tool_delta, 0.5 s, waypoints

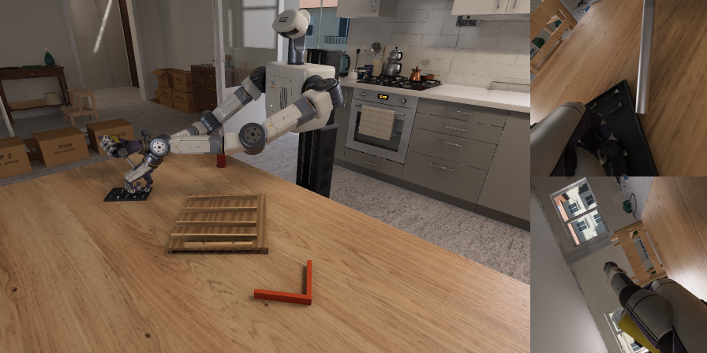R -611 376 1146, -27 -75 -60, -84 49 -24, 0, tips 69 94 79, 22 53 91, 5 46 86, -11 42 81, -29 47 76. L -463 567 1022, 0 100 0, 97 0 22, 0, tips 18 -40 104, 19 -54 105, 7 -44 70, -10 -40 62, -21 -40 55. Base. Camera 564, 1 43 90, 100 -1 0

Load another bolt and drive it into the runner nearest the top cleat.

R500500501500500500500t497501502i501498495m500499493r500499494l500500499 L500501502t500500501i500501501m500500497r500499497l500500498 B500500500
